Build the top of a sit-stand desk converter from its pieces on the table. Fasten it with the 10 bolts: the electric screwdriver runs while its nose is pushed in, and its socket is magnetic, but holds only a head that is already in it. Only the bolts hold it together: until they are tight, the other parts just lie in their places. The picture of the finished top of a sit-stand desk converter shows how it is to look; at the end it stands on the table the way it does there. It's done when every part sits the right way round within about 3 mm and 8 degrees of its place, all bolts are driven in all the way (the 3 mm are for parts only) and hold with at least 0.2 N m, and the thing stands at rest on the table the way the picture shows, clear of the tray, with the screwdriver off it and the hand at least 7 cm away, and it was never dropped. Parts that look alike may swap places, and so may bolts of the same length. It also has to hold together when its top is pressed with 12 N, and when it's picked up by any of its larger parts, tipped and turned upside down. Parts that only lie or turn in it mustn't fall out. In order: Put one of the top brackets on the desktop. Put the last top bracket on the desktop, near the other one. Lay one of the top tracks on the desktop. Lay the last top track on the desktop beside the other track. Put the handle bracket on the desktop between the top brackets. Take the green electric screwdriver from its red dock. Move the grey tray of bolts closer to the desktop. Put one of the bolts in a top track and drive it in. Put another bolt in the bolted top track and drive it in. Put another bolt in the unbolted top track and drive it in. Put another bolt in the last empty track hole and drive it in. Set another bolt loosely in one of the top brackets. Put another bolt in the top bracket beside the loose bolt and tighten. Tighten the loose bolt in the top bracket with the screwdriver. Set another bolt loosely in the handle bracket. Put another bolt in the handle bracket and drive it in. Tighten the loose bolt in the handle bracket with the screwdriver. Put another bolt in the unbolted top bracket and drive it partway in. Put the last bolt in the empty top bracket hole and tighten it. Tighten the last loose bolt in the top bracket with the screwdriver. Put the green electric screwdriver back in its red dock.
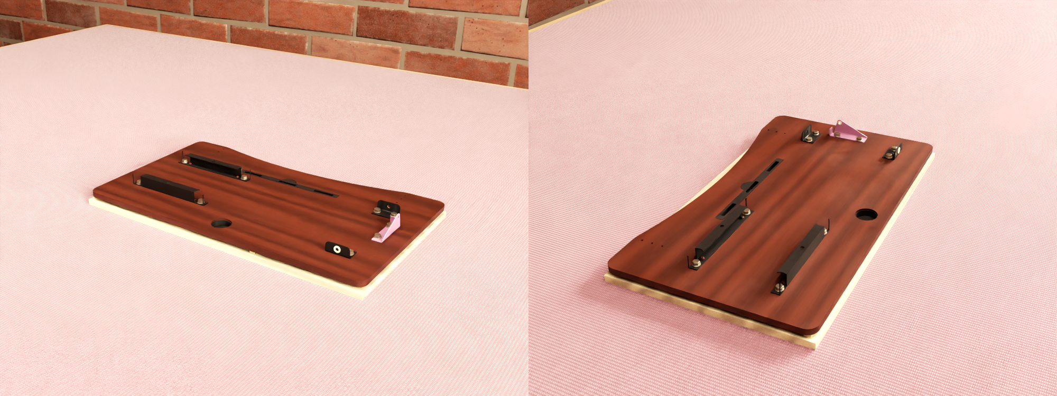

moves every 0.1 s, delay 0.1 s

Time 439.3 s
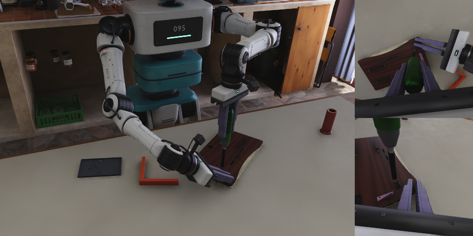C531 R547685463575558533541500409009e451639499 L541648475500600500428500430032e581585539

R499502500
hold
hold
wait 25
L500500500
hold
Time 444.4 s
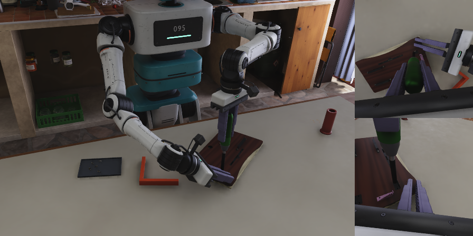C531 R547685463575557533541500409009e451639499 L542652475500600500428500430032e581587539

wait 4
L500500500
L500501500
L500502500
L500502500
L500503500
hold
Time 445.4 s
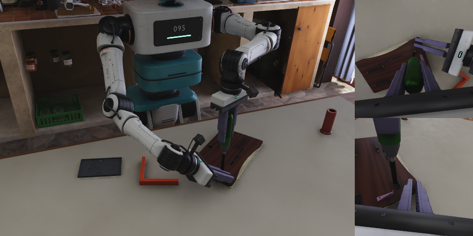C531 R547685463575557533541500409009e451639499 L542653475500600500428500430032e581587539

L500504500
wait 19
L500502500
L500501500
L500500500
L500500500
L500500500
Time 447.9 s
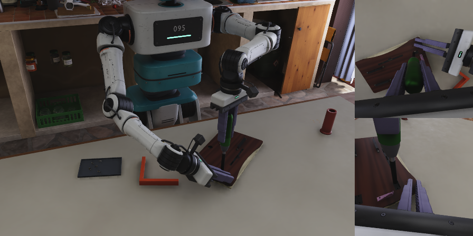C531 R547685463575557533541500409009e451639499 L542653475500600500428500430032e581587539

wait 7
L500501500
L500502500
L500503499
L500504499
hold
L500504500
hold
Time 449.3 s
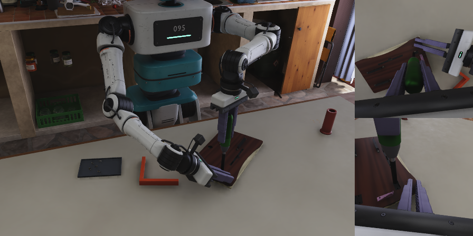C531 R547685463575557533541500409009e451639500 L542653475500600500428500430032e581587539

hold
hold
hold
hold
hold
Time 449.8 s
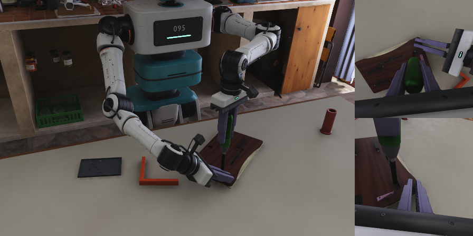C531 R547685463575557533541500409009e451639500 L542653475500600500428500430032e581588539

hold
hold
hold
hold
hold
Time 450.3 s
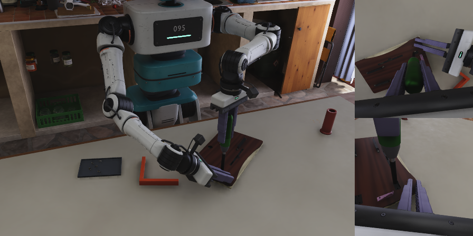C531 R547685463575557533541500409009e451639500 L542654475500600500428500430032e581588539

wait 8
L500502500
L500501500
L500500500
L500500500
L500500500
L500499499
hold
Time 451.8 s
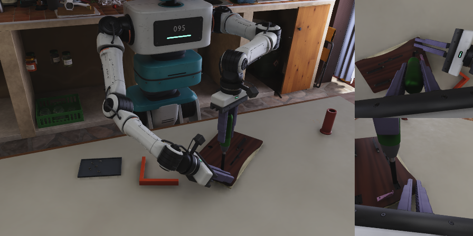C531 R547685463575557533541500409009e451639499 L542653475500600500428500430032e581587539

L500499500
hold
hold
hold
hold
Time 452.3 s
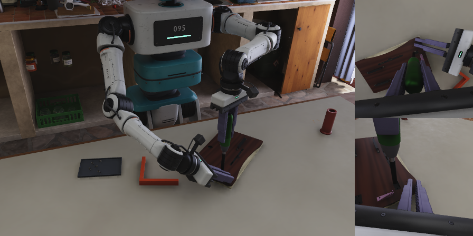C531 R547685463575557533541500409009e451639499 L542653475500600500428500430032e581587539

L500498500
L500495500
L500492500
L500488500
L500488500
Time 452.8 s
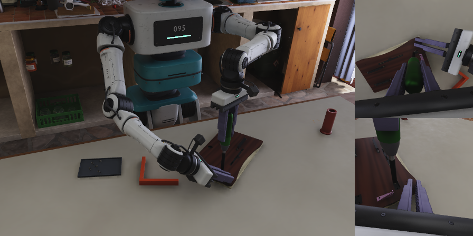C531 R547685463575557533541500409009e451639499 L542651475500600500428500430032e581586539

L500489500
L500491500
L500493499
hold
hold
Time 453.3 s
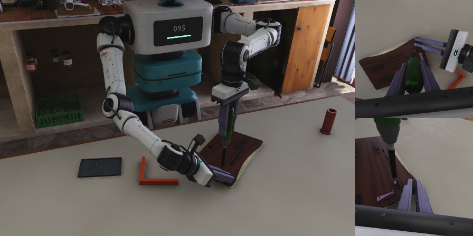C531 R547685463575557533541500409009e451639499 L542647475500600500428500430032e581584539

hold
hold
hold
hold
hold
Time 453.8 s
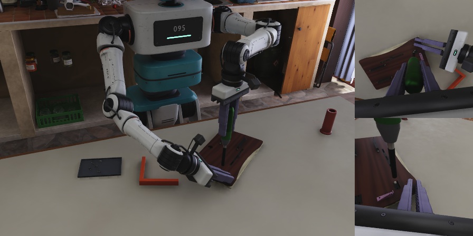C531 R547685463575557533541500409009e451639499 L542647475500600500428500430032e581584539

hold
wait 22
L499497500
R499500500 L496489498
R498497500 L494481496
R496491498 L492479496
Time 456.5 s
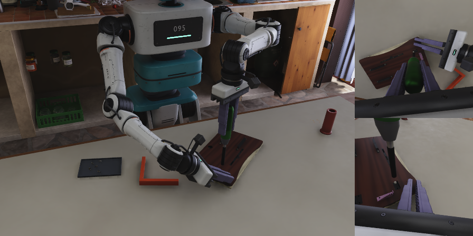C531 R547685463575558533541500409009e451639499 L541645474500600500428500430032e580583539

R493486497 L493481497
R486483497498499500500e488501499 L496488498
R478484498495497501500
R469488499490494502500
R460493501486492502500
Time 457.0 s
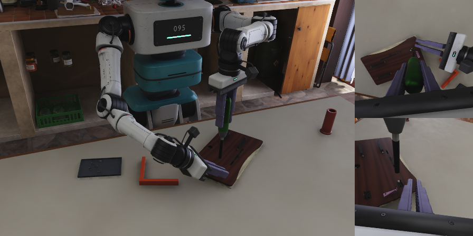C531 R539677462573561532544495410009e441640499 L538637473500600500428500430032e576579537

R454498503483490503500
R451503506482487504500
R450504507481486505500
R449504506481485505500e460497508
R449504506482484505500
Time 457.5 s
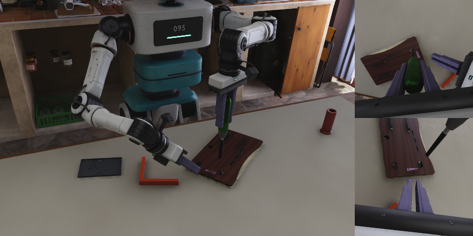C531 R513678465561576522563470428009e417639502 L538637473500600500428500430032e576579537

R449504505482484506500
R448503505483483507500
R448503506484483508500
R448504506484482508500
R448504506485482508500
